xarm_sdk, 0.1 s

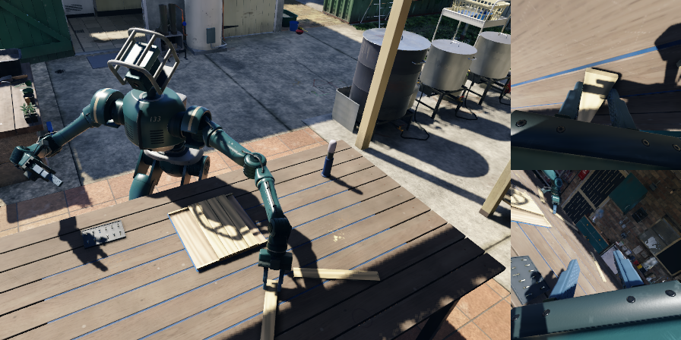R 515 -131 245, 34 94 0, 47 -17 87, 54. L 533 688 22, 49 9 -87, -17 99 0, 39. Base. Camera 1293 784 1104, -77 -19 -61, -28 96 6
right.set_servo_cartesian([515.0, -130.5, 244.8, 90.1, -29.9, 159.9])
right.set_gripper_position(414)
left.set_servo_cartesian([533.4, 688.2, 22.3, 179.8, 29.9, -170.5])
left.set_gripper_position(302)
base.move(0.0, 0.0, 0.0)

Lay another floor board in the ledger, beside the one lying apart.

right.set_servo_cartesian([514.9, -130.7, 244.9, 90.0, -29.8, 160.0])
left.set_servo_cartesian([533.3, 688.2, 41.0, 179.8, 30.0, -170.5])
left.set_gripper_position(220)
base.move(0.0, 0.1, 0.0)
